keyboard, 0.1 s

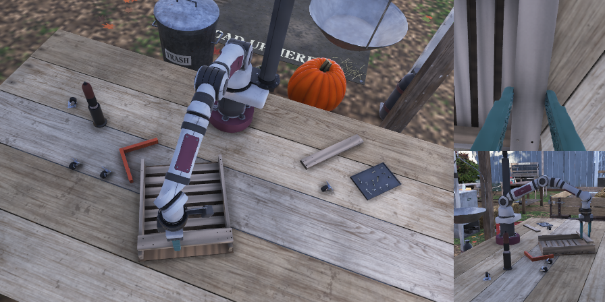R -73 908 315, 0 100 0, 11 0 -99, 37. Camera 986, 6 83 56, 100 -7 0

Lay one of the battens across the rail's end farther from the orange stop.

> f1 x37
